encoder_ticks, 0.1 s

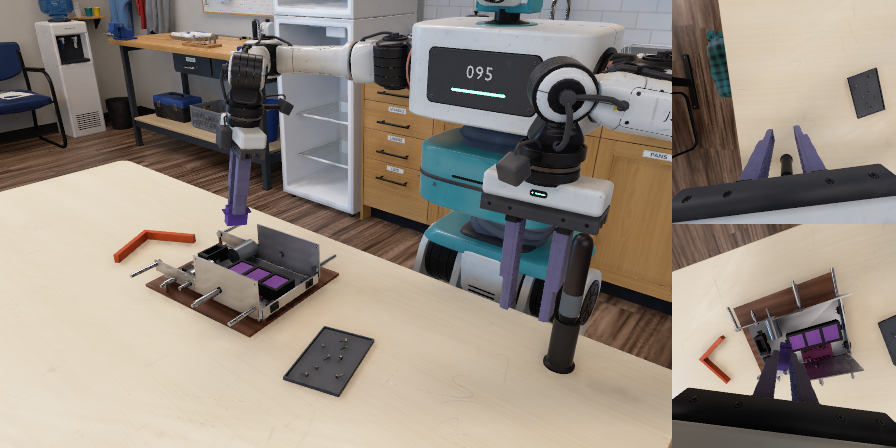R joints 85 74 -82 122 82 -96 -112, 393 -363 167, 9 -14 -99, 36 93 -10, 19. L joints 90 54 -79 113 94 -100 -114, 415 234 206, 0 0 -100, 10 -100 0, 37. Torso joints 344. Base. Camera 990 442 577, -67 -61 -42, -67 74 -1
3016,2894,1119,3434,2976,956,772,19,3073,2659,1145,3337,3121,914,745,37,344,0,0,2048

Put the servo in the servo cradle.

2999,2951,1115,3417,2947,985,551,9,3072,2659,1145,3337,3120,914,746,37,344,0,0,2048
